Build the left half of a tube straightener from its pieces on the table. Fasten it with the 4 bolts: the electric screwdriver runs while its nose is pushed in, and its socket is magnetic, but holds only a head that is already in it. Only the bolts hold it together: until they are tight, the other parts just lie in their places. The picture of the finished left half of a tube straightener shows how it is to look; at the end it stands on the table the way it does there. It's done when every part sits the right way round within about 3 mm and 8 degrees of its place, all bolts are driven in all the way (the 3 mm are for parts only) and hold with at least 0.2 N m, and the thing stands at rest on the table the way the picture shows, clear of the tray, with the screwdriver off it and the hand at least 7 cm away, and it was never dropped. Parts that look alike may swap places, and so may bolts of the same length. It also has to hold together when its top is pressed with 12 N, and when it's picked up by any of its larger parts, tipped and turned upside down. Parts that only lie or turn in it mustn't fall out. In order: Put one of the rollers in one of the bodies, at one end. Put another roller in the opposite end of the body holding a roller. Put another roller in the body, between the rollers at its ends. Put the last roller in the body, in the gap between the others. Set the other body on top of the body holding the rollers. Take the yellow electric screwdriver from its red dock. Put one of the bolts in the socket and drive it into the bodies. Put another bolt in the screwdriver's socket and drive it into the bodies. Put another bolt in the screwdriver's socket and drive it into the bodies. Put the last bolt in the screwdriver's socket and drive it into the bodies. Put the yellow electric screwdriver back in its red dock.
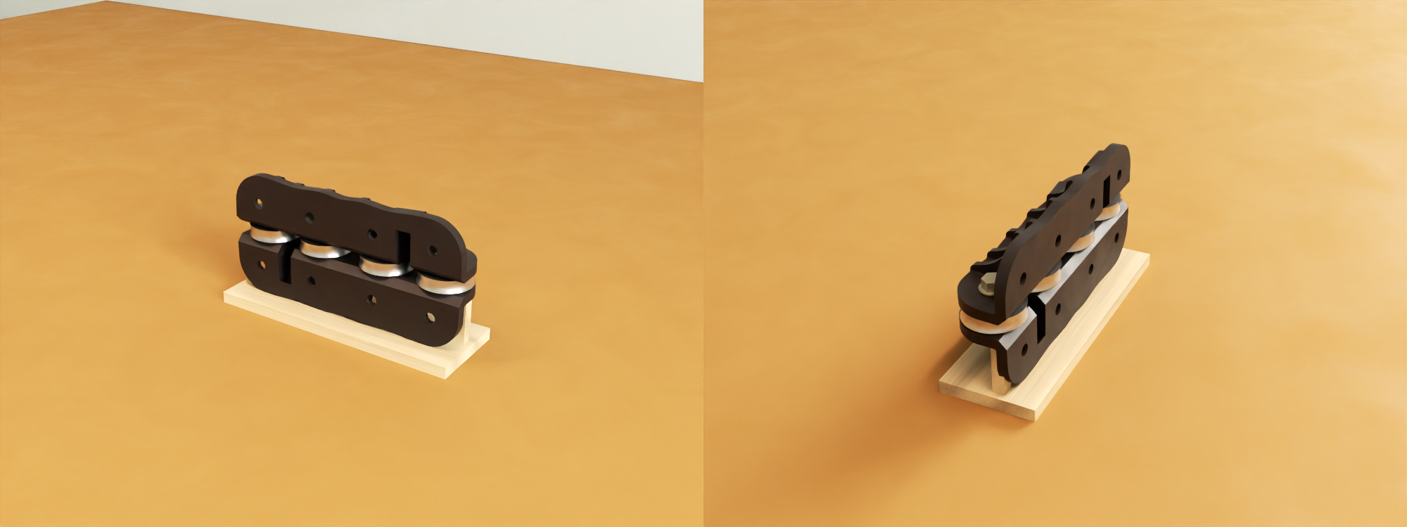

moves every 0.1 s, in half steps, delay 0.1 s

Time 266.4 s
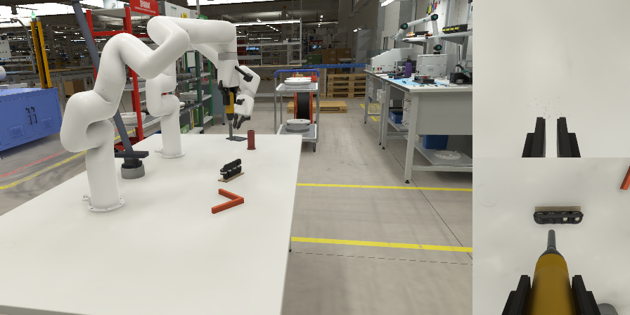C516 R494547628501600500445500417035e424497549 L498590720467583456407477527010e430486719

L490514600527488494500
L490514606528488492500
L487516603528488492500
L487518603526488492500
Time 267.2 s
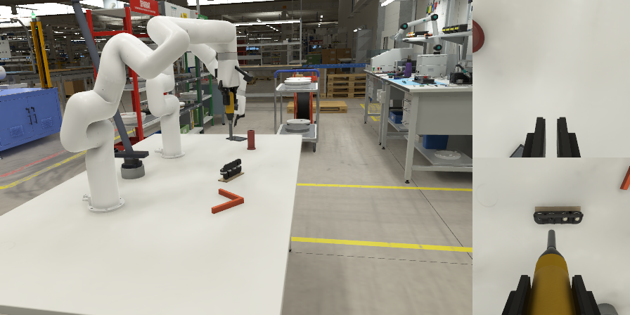C516 R494547628501600500445500417035e424497549 L493596766482597486402482500010e424485725

L486524601523488489500
L489522604524486488500e540506487
L492522599524486488500
L495524593523488489500
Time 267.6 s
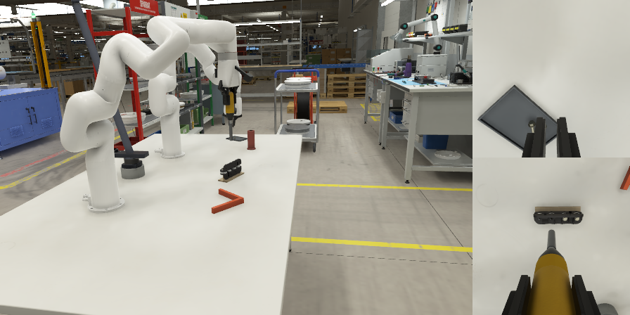C516 R494547628501600500445500417035e424497549 L490601788491600501401491487010e429486724

L495536573519492491500
L497546549512494492500
L498546524507498496500
L500536508
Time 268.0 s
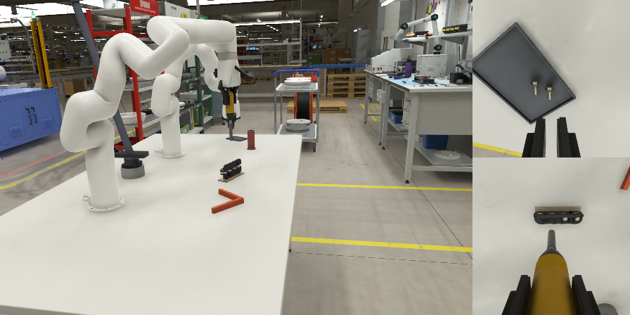C516 R494547628501600500445501417035e423497549 L489608803497599512402499480010e442490723

L501522499
hold
hold
hold
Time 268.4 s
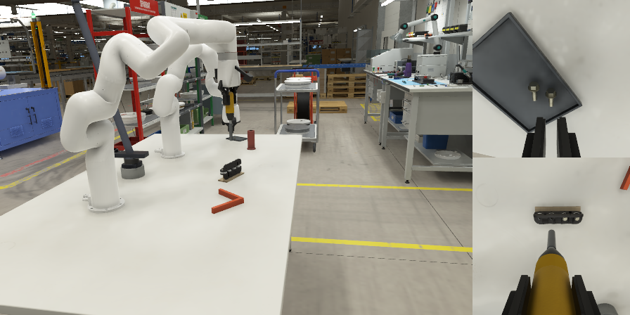C516 R494547628501600500445500417035e424497549 L489613804497599514402500480010e447492723

L500500500
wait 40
L500502500500498500504
L500506500503492500500
L499512501504484502500
